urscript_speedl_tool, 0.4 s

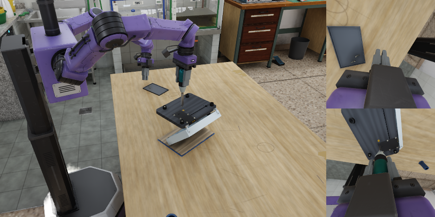R 75 502 982, -7 100 -5, 58 0 -81, 35. L -122 717 1448, -6 88 -47, -77 -34 -54, 6. Base. Camera 827, -1 55 84, 100 1 0

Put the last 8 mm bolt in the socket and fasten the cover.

speedl(in_tool([0.001, 0.000, 0.001, 0.00, 0.00, 0.00]), a=5) # right
rq_move(253) # right
speedl(in_tool([-0.048, -0.054, 0.012, -0.01, -0.23, 1.19]), a=5) # left
rq_move(234) # left
set_base([0.000, 0.000, 0.000])
